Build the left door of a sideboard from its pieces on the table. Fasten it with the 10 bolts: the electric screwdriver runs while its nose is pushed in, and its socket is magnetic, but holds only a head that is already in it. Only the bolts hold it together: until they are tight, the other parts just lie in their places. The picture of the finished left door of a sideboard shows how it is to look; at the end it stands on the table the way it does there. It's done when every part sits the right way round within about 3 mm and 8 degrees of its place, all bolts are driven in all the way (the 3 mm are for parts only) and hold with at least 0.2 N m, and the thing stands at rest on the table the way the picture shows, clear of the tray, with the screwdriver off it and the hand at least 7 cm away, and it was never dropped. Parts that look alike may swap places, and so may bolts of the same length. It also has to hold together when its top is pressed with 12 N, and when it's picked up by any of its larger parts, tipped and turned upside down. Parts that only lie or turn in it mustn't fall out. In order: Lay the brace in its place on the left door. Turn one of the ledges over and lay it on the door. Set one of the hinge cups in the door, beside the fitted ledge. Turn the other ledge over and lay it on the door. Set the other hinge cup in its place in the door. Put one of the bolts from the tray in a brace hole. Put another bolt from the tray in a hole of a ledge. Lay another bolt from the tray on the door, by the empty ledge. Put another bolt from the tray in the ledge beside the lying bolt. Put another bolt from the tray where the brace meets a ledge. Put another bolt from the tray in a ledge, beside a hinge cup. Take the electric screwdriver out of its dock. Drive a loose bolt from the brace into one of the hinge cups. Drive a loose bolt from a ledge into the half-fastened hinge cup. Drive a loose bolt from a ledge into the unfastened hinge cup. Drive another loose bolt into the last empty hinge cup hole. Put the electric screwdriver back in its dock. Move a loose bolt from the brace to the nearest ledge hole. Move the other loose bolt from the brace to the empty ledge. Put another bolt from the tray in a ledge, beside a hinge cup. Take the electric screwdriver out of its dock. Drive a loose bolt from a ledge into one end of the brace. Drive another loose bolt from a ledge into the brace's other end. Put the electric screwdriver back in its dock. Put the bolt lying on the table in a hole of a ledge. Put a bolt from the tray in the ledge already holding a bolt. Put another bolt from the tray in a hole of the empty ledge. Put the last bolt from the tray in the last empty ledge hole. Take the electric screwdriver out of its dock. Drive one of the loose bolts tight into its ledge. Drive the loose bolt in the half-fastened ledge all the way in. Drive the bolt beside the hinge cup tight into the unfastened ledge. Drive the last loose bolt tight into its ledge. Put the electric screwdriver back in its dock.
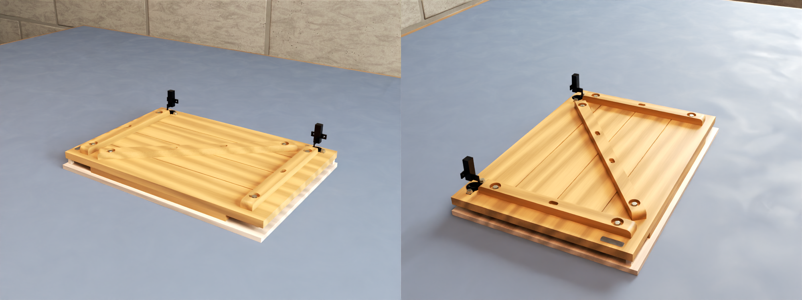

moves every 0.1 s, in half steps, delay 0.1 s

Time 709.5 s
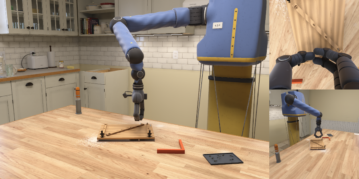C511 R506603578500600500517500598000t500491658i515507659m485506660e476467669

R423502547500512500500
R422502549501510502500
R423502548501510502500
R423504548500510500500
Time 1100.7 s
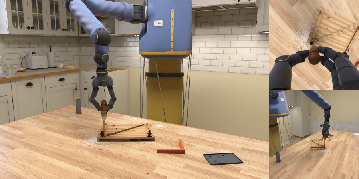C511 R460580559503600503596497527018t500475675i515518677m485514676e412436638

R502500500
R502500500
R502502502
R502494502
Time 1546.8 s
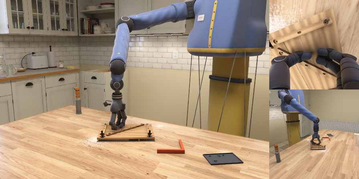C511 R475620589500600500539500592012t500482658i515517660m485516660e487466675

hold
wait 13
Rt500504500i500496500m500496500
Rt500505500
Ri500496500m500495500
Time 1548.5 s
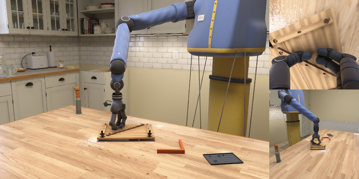C511 R476620589500600500539500592009t500484658i515515660m485514660e487466675

Rt500504500i500495500m500495500
Rt500503500m500495500
Rt500503500i500495500m500496500
Rt500504500i500499500m500497500
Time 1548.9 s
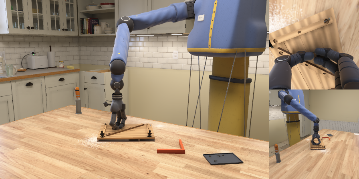C511 R476620589500600500539500592000t500488658i515511660m485509660e487466675

Rt500499500m500500499
Rt500500499i500499499m500499499
Rt500502499i500496499m500497499
Rt500503499
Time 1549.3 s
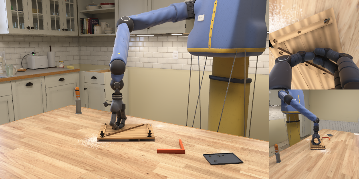C511 R476620589500600500539500592000t500490658i515509660m485507659e487466675

Ri500497499
hold
hold
Rt500501500i500499500
Rt500499500i500501500m500501500
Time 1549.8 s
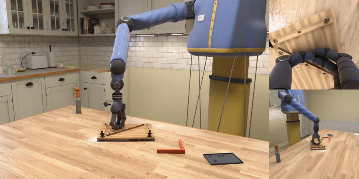C511 R476620589500600500539500592000t500490658i515509660m485505659e487466675

Rt500498500i500502500m500502500
Rt500496500i500504500m500504500
Rt500493500i500507500m500510500
Rm500509501
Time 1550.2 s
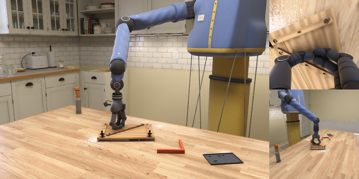C511 R476620589500600500539500592000t500488658i515511660m485508659e487466675

Rm500507501
Rt500498501
hold
hold
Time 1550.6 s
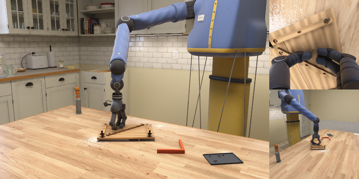C511 R476620589500600500539500592011t500483658i515516661m485516660e487466675

hold
hold
hold
hold
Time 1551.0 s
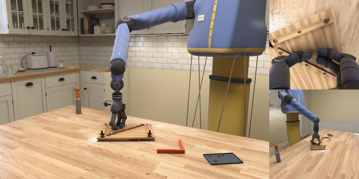C511 R476620589500600500539500592011t500482659i515516661m485516660e487466675

hold
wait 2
R503492500
R504476501501502498500
R510466500
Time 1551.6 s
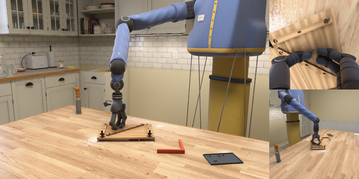C511 R476620589500600500539500592011t500482659i515516661m485516660e487466675

R518466494
R520474491
hold
hold
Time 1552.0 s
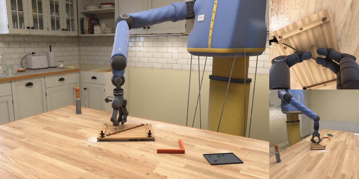C511 R478614588500600500540500592012t500482659i515516661m485516660e486462676

R503498500
hold
hold
hold
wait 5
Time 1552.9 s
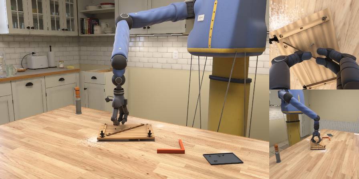C511 R478613588500600500540499592012t500482659i515516661m485516660e486462676

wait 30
R500500500500496500500
R496504502500488500500
R491508505499480502500
R488512508499470502500
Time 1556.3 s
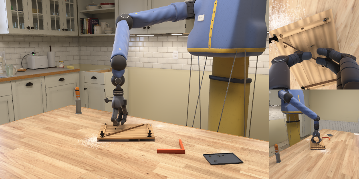C511 R477614588500600500534500594012t500482659i515516661m485516660e486462675

R489512507500466500500
R491510505502470501500
R492508501500480500500
R496510502500490500500
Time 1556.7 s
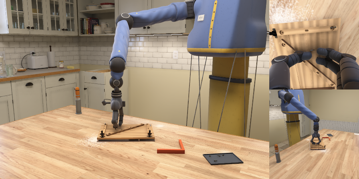C511 R475617589500600500513500599012t500482659i515516661m485516660e486461674

R500508500
hold
hold
R503498500
hold
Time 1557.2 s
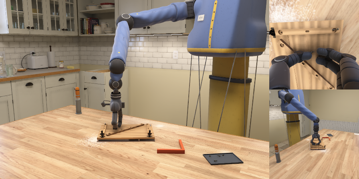C511 R474619589500600500509500600012t500482659i515516661m485516660e487462673

hold
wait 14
R503500500
hold
R503500500
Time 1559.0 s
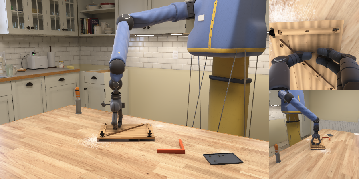C511 R474619589500600500509500600012t500482659i515516661m485516660e487462673

R503500500
R503502500
R503502500
R503496500
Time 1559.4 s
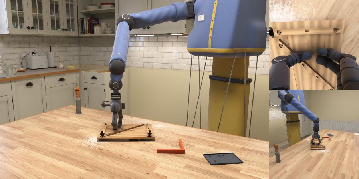C511 R474620589500600500509500600011t500482658i515516661m485516660e487463673

hold
hold
hold
hold
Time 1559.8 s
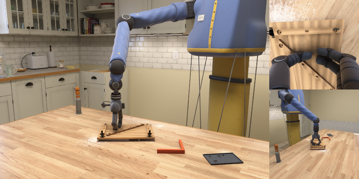C511 R474620589500600500509500600011t500482659i515516661m485516660e487463673

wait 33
R504496498
hold
hold
hold
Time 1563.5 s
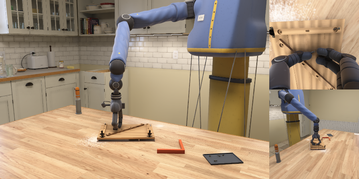C511 R474620589500600500509500600011t500482659i515516661m485516660e487463673

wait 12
Rt500505500i500495500m500496501
Rt500506500m500495501
Ri500494500m500495500
Rt500504499i500494499m500494499
Rt500504500i500495500m500495500
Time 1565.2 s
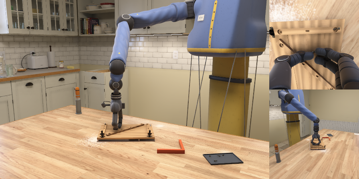C511 R474620589500600500509500600002t500487659i515512661m485512661e487463673

Rt500504500m500496500
Rt500500499i500499499m500499499
Rt500501498i500497497m500499498
Ri500496497m500499498
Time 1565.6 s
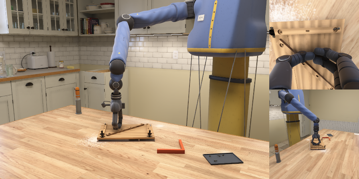C511 R474620589500600500509500600000t500490658i515508661m485507660e487463673

Rt500503498m500498499
Rt500503499
hold
R503492500t500502499i500497499
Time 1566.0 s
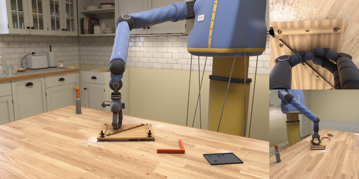C511 R474620589500600500509500600000t500490658i515508660m485506658e487463673

R502484501t500501499m500500501
R500480500m500501501
R503480500i500498499
R506486499
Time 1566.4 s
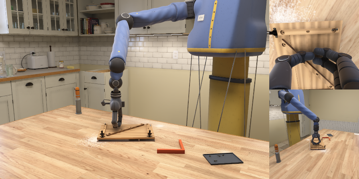C511 R474617589500600500509500600000t500490658i515508660m485506659e487461673

R503492500
Rt500501500
hold
hold
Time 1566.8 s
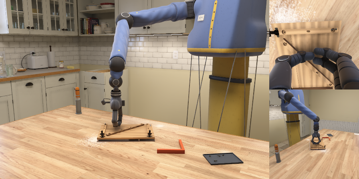C511 R474616589500600500509500600000t500490658i515508660m485506659e486460674

hold
Rt500501499
hold
hold
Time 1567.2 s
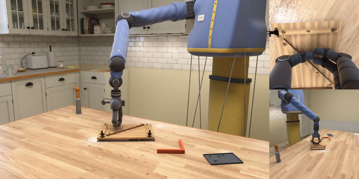C511 R474616589500600500509500600000t500490659i515508660m485506659e486460673

hold
R507492501
R513482503
R522476508500502500500
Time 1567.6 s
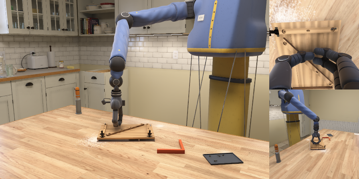C511 R475615589500600500509500600000t500490658i515508660m485506659e486460674

R537482512500508500500
R554488516500514500500
R573490522500520500500
R582490527500522500500
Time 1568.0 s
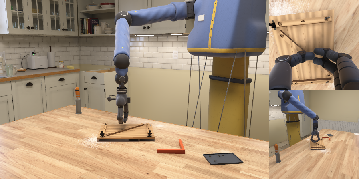C511 R484612592500600500517500599000t500490658i515508660m485506659e484457678

R588490532500522500500
R589488530500522500500e493508518
R588492532501522498500
R584496528501520498500
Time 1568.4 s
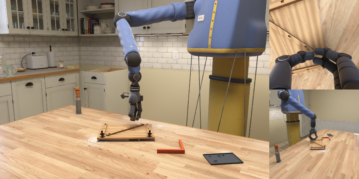C511 R503610599499600500534501594000t500490658i515508660m485506659e481458684

R573496524501520498500
R560498521501518498500
R544502516501512498500
R531506510
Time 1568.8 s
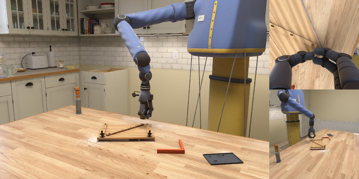C511 R517610604500600500547500589000t500490658i515508660m485506659e481462687

R524510509500502500500
R518516507e505512497
R510522503
R506518499
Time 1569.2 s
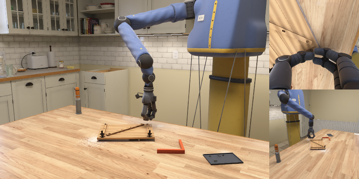C511 R522613606500600500548500588000t500490658i515508660m485506659e482465686

R503510503
hold
hold
hold
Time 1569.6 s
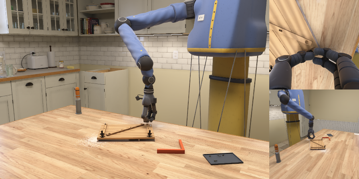C511 R522615606500600500548500588000t500490658i515508660m485506659e482466686

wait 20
R503502497
R503508497500498500500
R503508497
hold
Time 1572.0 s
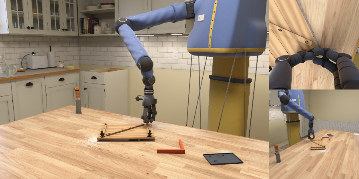C511 R522617606500600500547500588000t500490658i515508660m485506659e483467686

R503500500
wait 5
Ri500498499
hold
hold
hold
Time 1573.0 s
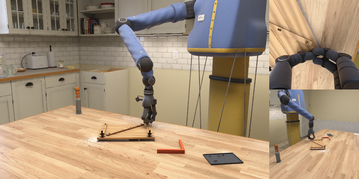C511 R522617606500600500547500588000t500490658i515508660m485506659e483468686

hold
hold
hold
hold
R502496501
R500496503
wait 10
Rt500501500
Ri500499500
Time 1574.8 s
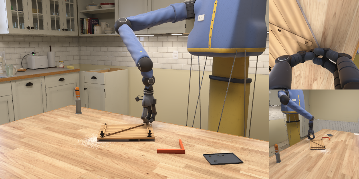C511 R522617606500600500547500588000t500490658i515508660m485506659e483467686

Rt500499500i500501500
Rt500498500i500502500m500502500
Rt500496500i500504500m500504500
Rt500493500i500508500m500509500
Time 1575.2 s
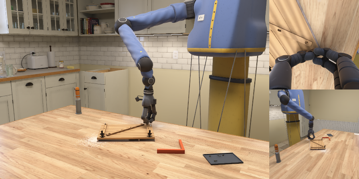C511 R522617606500600500547500588000t500489659i515508660m485507659e483467686

hold
Rm500506501
hold
hold
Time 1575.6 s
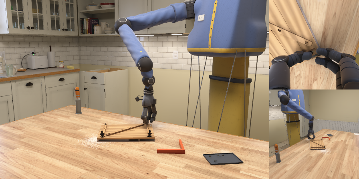C511 R522617606500600500547500588010t500482659i515516660m485515660e483467686

Rm500501500
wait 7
R504490498
R508474496
R512464495
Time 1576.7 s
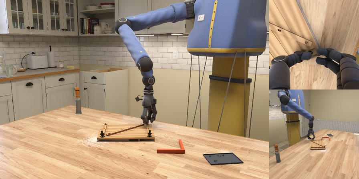C511 R522617606500600500547500588012t500482659i515516660m485516660e483467686

R519464493
R519472493
R512484495502500501500
hold
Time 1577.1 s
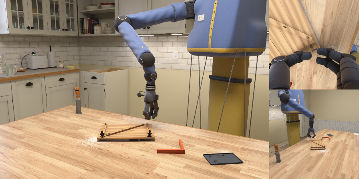C511 R524610605500600500547500588012t500482659i515516660m485516660e482463685

hold
hold
hold
hold
hold
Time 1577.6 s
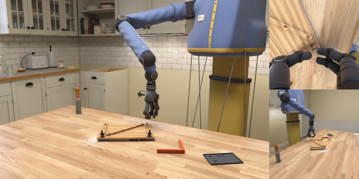C511 R525609605499600500547500588012t500482659i515516660m485516660e482463684

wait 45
B500501508
B500503522
B500504536
B500506549
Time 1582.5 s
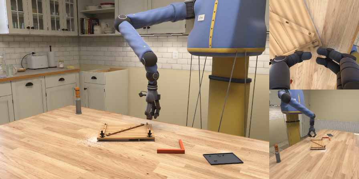C511 R528609600500600500544500590012t500482659i515516660m485516660e483463678

B500507560
B500508567
B499509569
B499508565
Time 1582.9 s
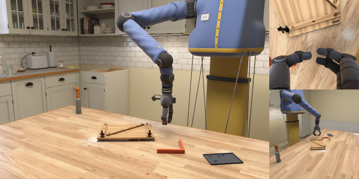C511 R549609576500600500528500596012t500482659i515516660m485516660e491463646

B500507559
B500506549
B500505536
B500503520
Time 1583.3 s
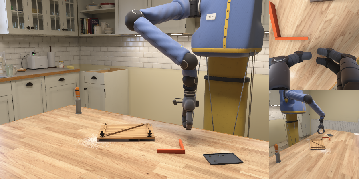C511 R574609557499600500511500599012t500482659i515516660m485516660e504463615

hold
hold
hold
hold
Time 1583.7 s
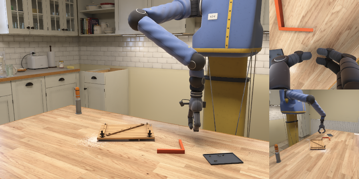C511 R579609554499600500507500600012t500482659i515516660m485516660e508463609

hold
hold
hold
hold
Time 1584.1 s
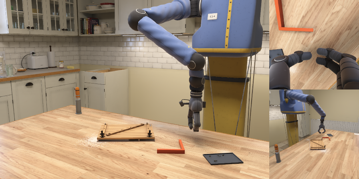C511 R579609553499600500507500600012t500482659i515516660m485516660e508463609

hold
hold
hold
hold
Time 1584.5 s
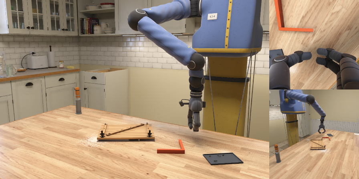C511 R579609554499600500507500600012t500482659i515516660m485516660e508463609

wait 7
R504494494
R504490485
R505490478500508500500
R504498476500526500500
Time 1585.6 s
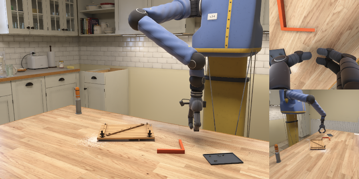C511 R579608551499600500508500600012t500482659i515516660m485516660e508463608

R504504476500542500500
R503504479500554500500
R501502479498564501500
R504502480498566501500
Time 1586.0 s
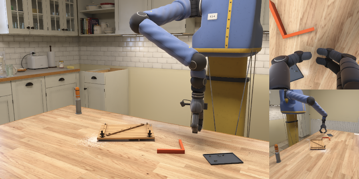C511 R579609547500600501536500593012t500482659i515516660m485516660e510467608

R507504479500564500500e513528498
R507504474500564500500
R506504472499564503500
R504506471499564503500
